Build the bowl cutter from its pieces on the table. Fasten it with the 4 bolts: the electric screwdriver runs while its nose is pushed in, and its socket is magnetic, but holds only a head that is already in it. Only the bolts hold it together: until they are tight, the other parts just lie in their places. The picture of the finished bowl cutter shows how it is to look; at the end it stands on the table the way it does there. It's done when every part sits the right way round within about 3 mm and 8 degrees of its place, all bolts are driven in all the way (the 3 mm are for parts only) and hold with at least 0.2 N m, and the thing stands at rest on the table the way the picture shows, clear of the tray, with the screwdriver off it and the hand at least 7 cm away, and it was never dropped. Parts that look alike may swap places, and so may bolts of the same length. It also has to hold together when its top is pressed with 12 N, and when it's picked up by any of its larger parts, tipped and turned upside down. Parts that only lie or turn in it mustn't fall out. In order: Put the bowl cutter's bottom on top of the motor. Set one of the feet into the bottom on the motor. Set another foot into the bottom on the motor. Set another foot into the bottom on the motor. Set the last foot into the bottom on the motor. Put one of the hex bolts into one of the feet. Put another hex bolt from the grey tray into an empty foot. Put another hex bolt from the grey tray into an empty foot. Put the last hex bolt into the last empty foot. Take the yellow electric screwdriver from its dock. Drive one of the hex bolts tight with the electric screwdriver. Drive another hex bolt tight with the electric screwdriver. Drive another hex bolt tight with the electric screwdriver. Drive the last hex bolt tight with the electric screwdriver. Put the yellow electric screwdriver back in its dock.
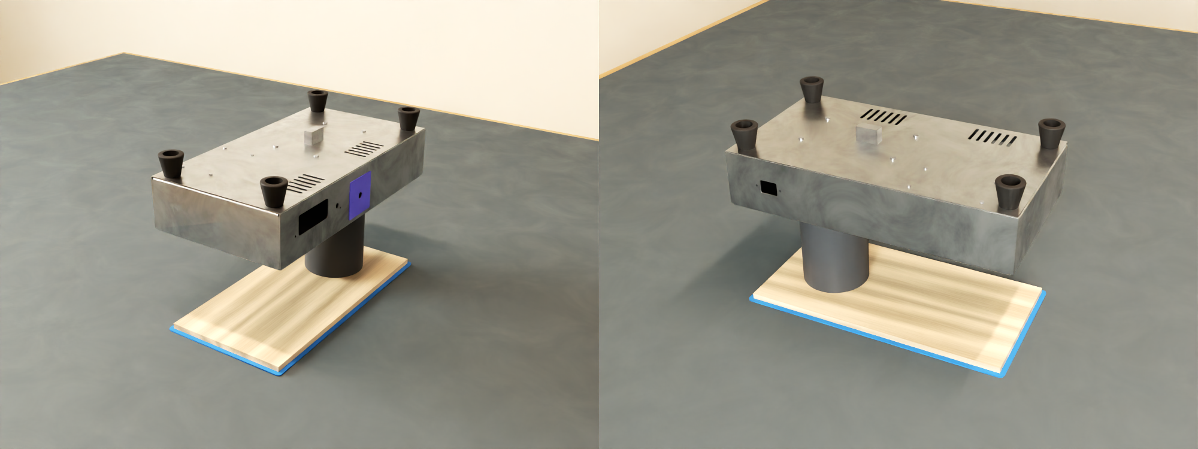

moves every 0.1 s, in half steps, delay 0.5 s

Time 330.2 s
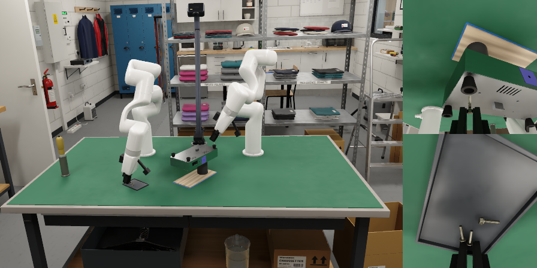C518 R399698655471595509471500404006e426571728 L511654679449585513474499403006e579564764

L500504500
L500504500
L500504500
L500506500
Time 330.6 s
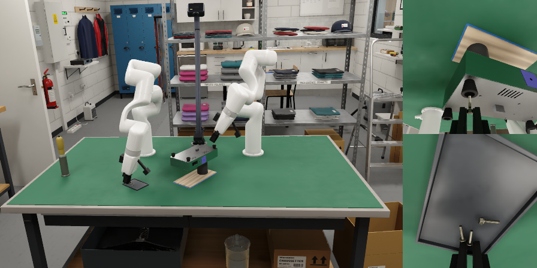C518 R399698655471595509471500404006e426571728 L511655680449585513474499403006e579564764

hold
L499504501
hold
hold
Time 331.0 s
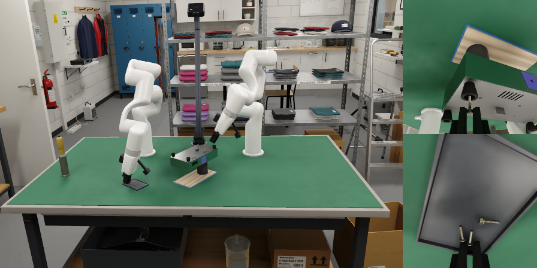C518 R399698655471595509471500404006e426571728 L511656680449585513474499403006e579564763

hold
hold
Le488500505
hold
